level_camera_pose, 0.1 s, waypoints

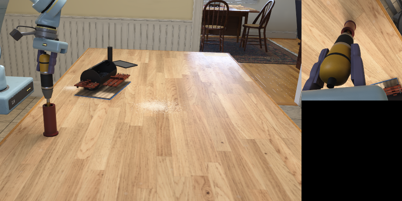R -322 272 1017, -13 97 -22, -86 0 51, 36. Base. Camera 488, 1 34 94, 100 -3 0
R420568504487597478414500551036 B500500500

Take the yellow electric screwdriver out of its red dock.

R419559504488597478414501550000
